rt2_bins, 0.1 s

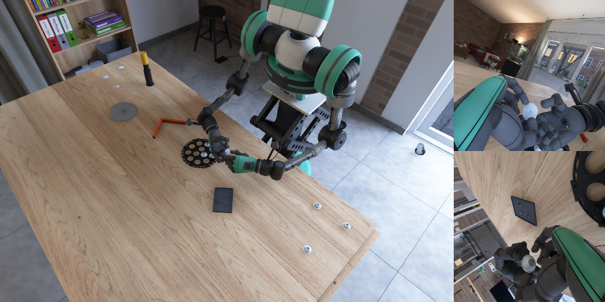R 480 49 881, -1 95 30, 42 28 -86, 24, tips 17 20 107, 17 74 107, 6 43 74, -10 40 66, -21 39 59. L 480 42 876, 0 -97 -26, -91 11 -41, 14, tips 17 -27 106, 18 -67 107, 6 -44 65, -10 -42 58, -22 -41 53. Base. Camera 1018 608 1774, -45 -48 -75, -73 68 1

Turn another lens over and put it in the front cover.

0 128 128 128 128 128 128 216 128 129 127 128 126 128 128 128 128 128 128 128 129 128 128 128 128 128 128 128 128 255 128 128 128 128 128 128 128 128 128 128 128 128 128 128 128 128 128 128
